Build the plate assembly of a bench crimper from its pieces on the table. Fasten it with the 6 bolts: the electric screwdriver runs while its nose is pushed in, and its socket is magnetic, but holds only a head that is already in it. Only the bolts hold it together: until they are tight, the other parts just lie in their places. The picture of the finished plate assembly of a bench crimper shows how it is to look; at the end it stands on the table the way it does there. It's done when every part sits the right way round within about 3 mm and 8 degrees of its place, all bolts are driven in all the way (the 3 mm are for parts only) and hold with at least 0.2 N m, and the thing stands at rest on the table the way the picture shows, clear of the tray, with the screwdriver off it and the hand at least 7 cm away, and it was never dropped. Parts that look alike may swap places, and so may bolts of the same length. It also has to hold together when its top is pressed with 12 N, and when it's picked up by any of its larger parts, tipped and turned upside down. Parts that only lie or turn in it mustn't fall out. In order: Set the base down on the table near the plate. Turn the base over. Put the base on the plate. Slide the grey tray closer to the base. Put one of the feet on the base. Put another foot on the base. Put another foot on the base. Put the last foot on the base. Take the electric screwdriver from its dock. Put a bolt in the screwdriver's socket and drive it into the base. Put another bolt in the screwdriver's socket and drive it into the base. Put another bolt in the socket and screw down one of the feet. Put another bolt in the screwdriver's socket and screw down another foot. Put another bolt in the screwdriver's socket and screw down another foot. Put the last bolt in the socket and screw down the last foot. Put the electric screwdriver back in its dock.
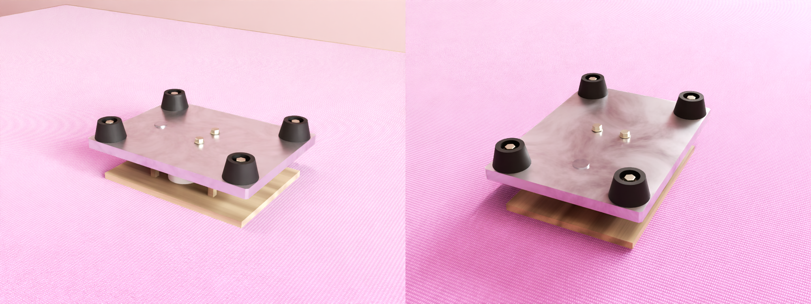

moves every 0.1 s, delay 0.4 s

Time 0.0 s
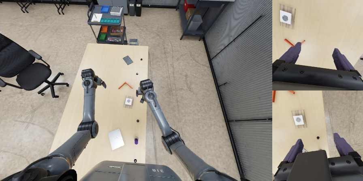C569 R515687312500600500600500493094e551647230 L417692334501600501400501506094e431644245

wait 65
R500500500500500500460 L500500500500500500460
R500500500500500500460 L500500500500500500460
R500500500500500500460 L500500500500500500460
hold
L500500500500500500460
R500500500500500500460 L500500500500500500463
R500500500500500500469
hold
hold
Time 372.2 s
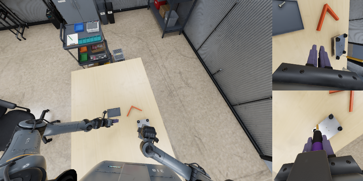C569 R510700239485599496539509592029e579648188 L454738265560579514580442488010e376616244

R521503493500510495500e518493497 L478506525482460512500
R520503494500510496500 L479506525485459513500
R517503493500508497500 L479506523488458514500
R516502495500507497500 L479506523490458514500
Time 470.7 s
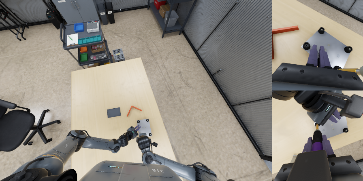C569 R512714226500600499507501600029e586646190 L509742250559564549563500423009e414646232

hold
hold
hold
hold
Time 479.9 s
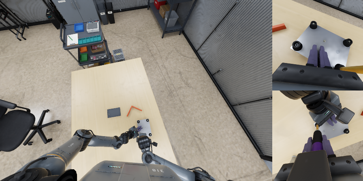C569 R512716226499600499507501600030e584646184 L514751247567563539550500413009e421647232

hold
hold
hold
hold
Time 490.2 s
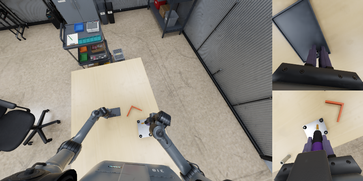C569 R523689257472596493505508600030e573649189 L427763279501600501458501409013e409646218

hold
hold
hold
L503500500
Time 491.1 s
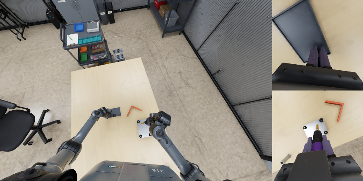C569 R523689257472596493505508600030e573649189 L428763279501600501458501409008e410647218

L507500500500500500505
hold
R500499500
hold
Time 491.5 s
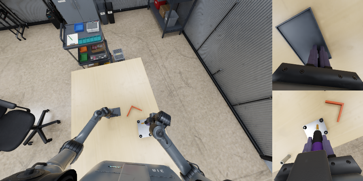C569 R523689257472596493505508600030e573649189 L433763280501600501458501409008e411647218

hold
hold
hold
hold
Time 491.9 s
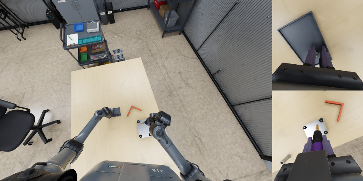C569 R523689257472596493505508599030e573649189 L434763280501600501458501409013e411647218

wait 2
L498500501
L494500503
L492500504
L492500504
L492500504
L492500504
L493501504
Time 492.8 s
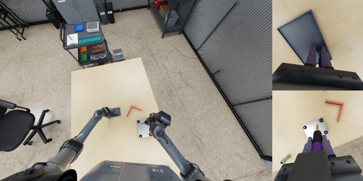C569 R523689257472596493505508600030e573649189 L432763280501600501458501409013e411647219

L495502502
L497501501
hold
hold
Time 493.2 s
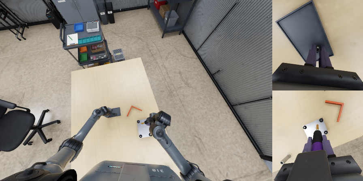C569 R523689257472596494505508600030e573649189 L429763282501600501458501409013e410647220

L499500500501500500487
hold
hold
hold
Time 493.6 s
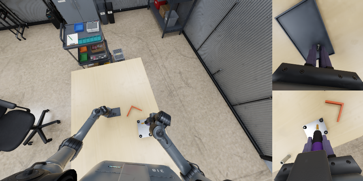C569 R523689257472596494505508600030e573649189 L428763282501600501458501409013e410646221

L501500502500500500500
hold
hold
hold
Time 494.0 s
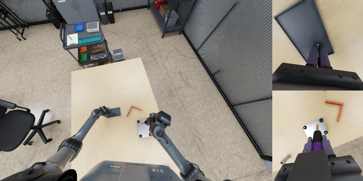C569 R523689257472596493505508599030e573649189 L427763282500600501458501409003e410646221

hold
hold
hold
hold
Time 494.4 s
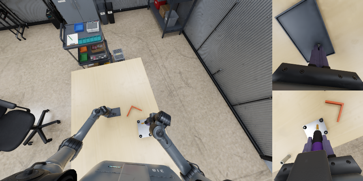C569 R523689257472596493505508600030e573649189 L427763282500600501458501409003e410646221

L500499500
R500497500 L500489499
R500495500 L500475499500501500500
R499494500 L501464498500507499500
R499494500 L505458496501514497500
R497495499 L508464494502526495500e478490488
R494496498 L512475491503537493500
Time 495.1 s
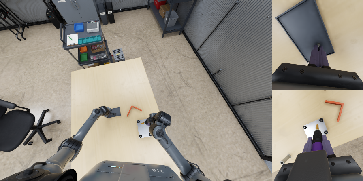C569 R523689257472596494505508600030e573649189 L427761282501600501458502409003e409646219

R491497498 L513486490504542492500
R490498497 L515495490506543492500
R490498497 L516499490508543493500
R489498497 L516499490509543493500
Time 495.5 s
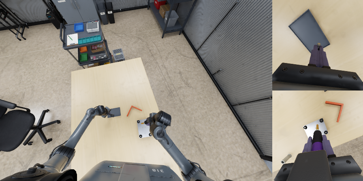C569 R522687257472596493505508599030e575649190 L429745280505600503438505421003e401643211

R488498497500500501500 L515499490511542493500
R488498497 L513499491512542493500
R489498497 L513499490514541494500
R489498497 L514498491515541494500
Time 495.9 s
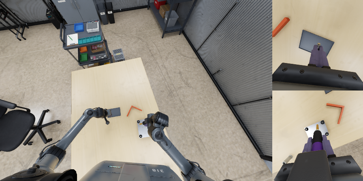C569 R518686256472596494505508600030e574649191 L436742276518598505405519476003e392638212

R489498496 L515498490516541495500
R490499496 L514498491518540495500
R490499496 L514498490519539495500
R490499496 L513498490520538495500
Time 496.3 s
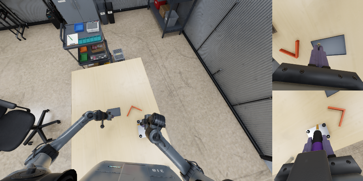C569 R513685254471596494505508600030e573649191 L442741272531595507413526542003e385634214

R490498497 L514498491522538496500
R489498497 L514498490523538496500
R489498497 L514498490524537496500
R489498497 L513498490525536497500
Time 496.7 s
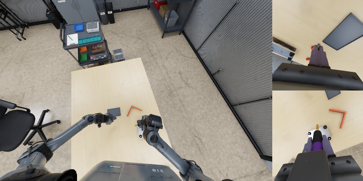C569 R508685252471596493505508599030e572650192 L448741268543590509456512589003e381630216

R489498496 L513498490527535497500
R489498496 L514498490528534497500
R489498497 L514498490529533497500
R490497497 L514497490529532497500
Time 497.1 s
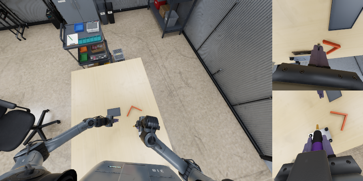C569 R504685251472596494506508599030e571650193 L455740264554583511512479597003e378628218

R490498497 L513497490530531498500
R490498497 L513497490532530498500
R489499497e496502507 L513497490533529498500
R490501497 L513498490534528498500
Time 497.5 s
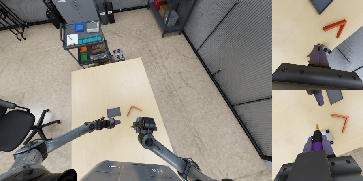C569 R499684249472596493505508600030e570650195 L461738260564575514554442561003e378627219

R492503498 L513497491535527499500
R494505499 L513497490536526499500
R496505499 L513498489536525499500
R498505499 L513497490537524499500
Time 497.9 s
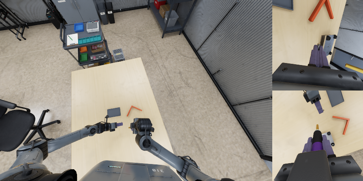C569 R494684248472596494505508600030e569651197 L467737255573566516567426499003e379627221

R499505499 L514497490538522499500
R499504499 L513498490537520500500
R500503500 L510498491532516500500
R500503500 L507498494524512500500
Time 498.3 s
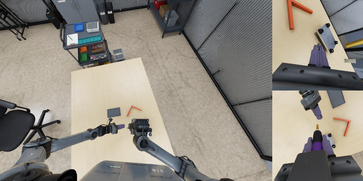C569 R491686247471596493505508599030e566651196 L473735250581555519553444437003e381629222

L504499496514507500500
hold
hold
L500500501500500500500
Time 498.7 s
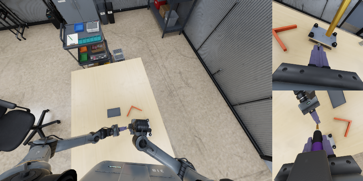C569 R491688247471596493505508599030e564651194 L479734246587544521528489405003e385632224

hold
hold
hold
hold
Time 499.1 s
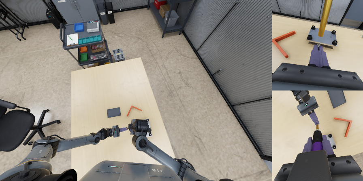C569 R491689247471596493505508599030e564651193 L480734245589542521522501403003e386633224

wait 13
R500500501
R500506500
R500513499
R499514499
R498511499
R497508500
R498507498
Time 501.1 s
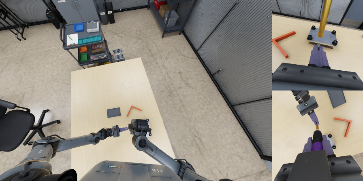C569 R491690247472596493505508599030e563650192 L480734245589542521522501403003e386633224

R498507498
R497508498
R497506498
R499504499499500500500 L502496501
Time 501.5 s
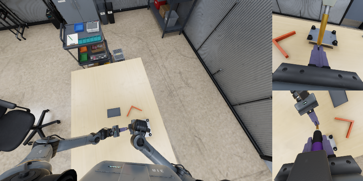C569 R490695246471596493505508600029e557649186 L479734245588542521522501403003e386633224

R499503499
R499502499
R500500499
R501497499
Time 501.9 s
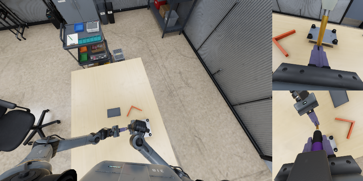C569 R489697246471596494505508600029e554649183 L479735245588543520522501402003e386633224

hold
R499500499
hold
hold
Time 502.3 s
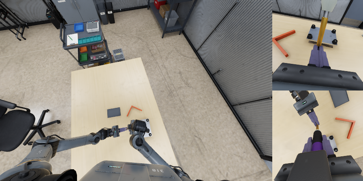C569 R489697246472596493505508599029e555649184 L479734244588543520522501402003e386633224

hold
hold
hold
hold
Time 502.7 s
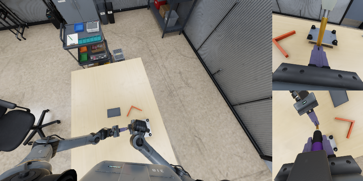C569 R489697246472596494506508599029e556649185 L479734245588542520522501402002e386633224

hold
hold
hold
hold
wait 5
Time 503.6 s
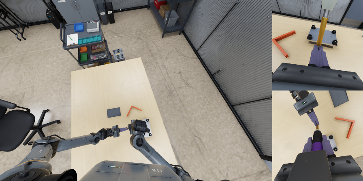C569 R489697246472596493506508599029e556649185 L479734245588542521522501403002e386633224

hold
hold
hold
hold
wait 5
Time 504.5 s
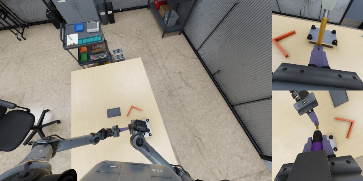C569 R489697246472596494506508599029e556649185 L479734245588542521522501403002e386633224

hold
hold
hold
hold
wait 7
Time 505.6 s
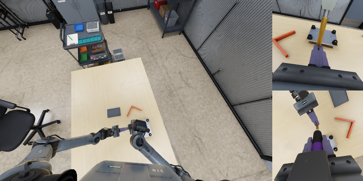C569 R489697246472596493506508599029e556649185 L479734245588542521522501403002e386633224

hold
hold
hold
L501499501500500499516
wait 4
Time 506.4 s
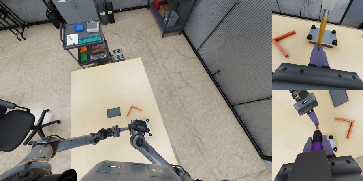C569 R489697246472596493506508599029e556649185 L479734245588542520522501402002e386633224

hold
hold
hold
hold
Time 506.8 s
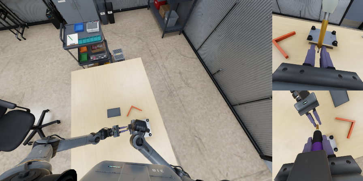C569 R489697246472596493506509599029e555649184 L480733245589541521522501403018e386633224

hold
hold
hold
hold
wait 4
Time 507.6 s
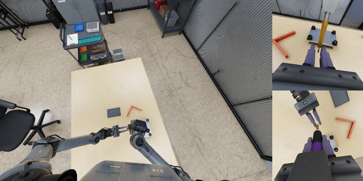C569 R489697246472596493505509599029e555649184 L480734245589541521522501403018e386633224

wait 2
R501500502500500499500 L496498499
R504501505501500498500 L485494496
R507502509501500496500 L485493496499497503491
R510504511501500494500 L503500498495489507500
R514505513502500493500 L524506502493482509500
R516506514502500492500 L536509503493479510500
R514506515502500492500 L538510504494477510500
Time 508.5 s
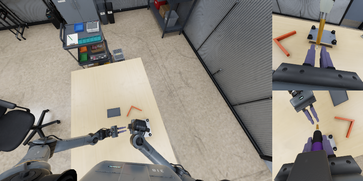C569 R490698247474596494506508600029e556649186 L475732244588542521523501403018e384632223

R514506516502500492500e513500531 L538509504495476509500
R514506514501500492500 L539509502497475507500
R511505512501500493500 L538510503499475506500
R508503509501500495500 L535509503500477504500
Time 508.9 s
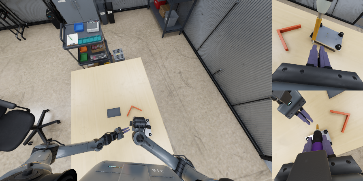C569 R496700253485599496506505600029e563651197 L486735245574556538548496412009e386634217

R506502507501500496500 L528506503501481503500
R504501505501500497500 L519504502501487502500
L509502501501493501500
hold
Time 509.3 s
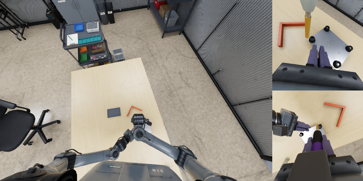C569 R501703259497600499507502600029e568651209 L503739247550564559577498436009e406645205

L499500500500500500500
hold
hold
hold
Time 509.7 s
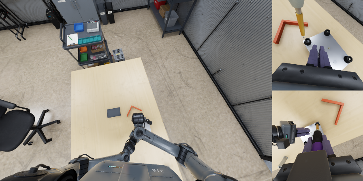C569 R503704261500600499507501600029e569650212 L510741248538564567587501450009e424649198

hold
hold
hold
hold
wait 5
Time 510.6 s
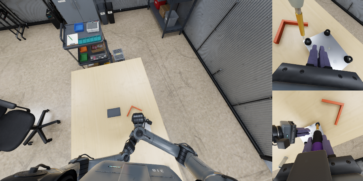C569 R503704261500600500507500600029e569650212 L509741248538564566586501450009e424649198

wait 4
R501500500
R506506500
R511511499
R509509498
R504506499
R501505501
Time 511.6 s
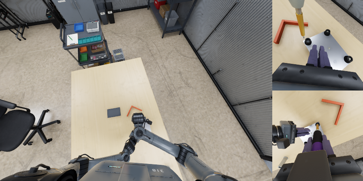C569 R503704261500600500507500600029e569650212 L509741248538564566586501450009e424649198

R500505501
R500505501
R501504501
R500503500
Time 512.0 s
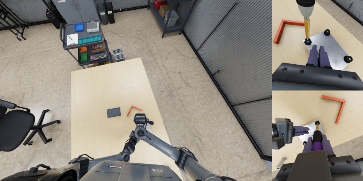C569 R506708260500600500507500600029e568651206 L509741248538564566586501450009e424649198

hold
hold
hold
R500501499
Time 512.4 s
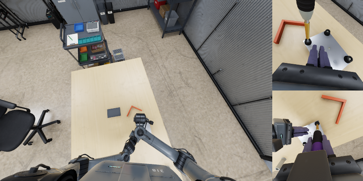C569 R506710261500600499507501600029e566651204 L509741248538564566586501450009e424649198

R500498499
R500496499
R500497499
R500497500
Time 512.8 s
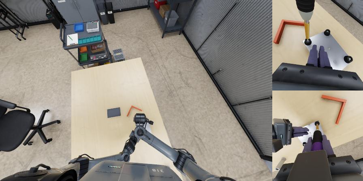C569 R506710261500600499507501600029e566651204 L510741248538564566586501450009e424649198

R500500501
R500502501
R500503500
R500502499
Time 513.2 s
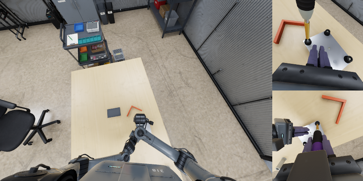C569 R506709260500600499507501600029e567651205 L509741248538564566586501450009e424649198

R500502499
hold
R500502500
hold
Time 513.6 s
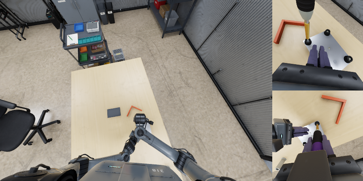C569 R506710261500600499507500600029e567651204 L509741248538564566586501450009e424649198

hold
R499499499
R499496499
hold
